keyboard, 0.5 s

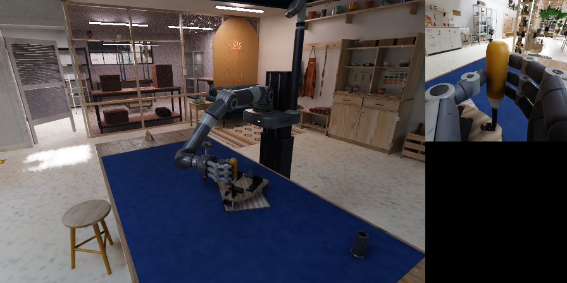R 78 480 971, 86 -1 -50, -50 0 -86, 28, tips 0 -26 174, 30 25 178, 0 26 178, -30 26 178. Base. Camera 690, -1 33 94, 100 2 0

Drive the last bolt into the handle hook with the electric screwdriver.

> f2 w1 x15 index 0 -1 0
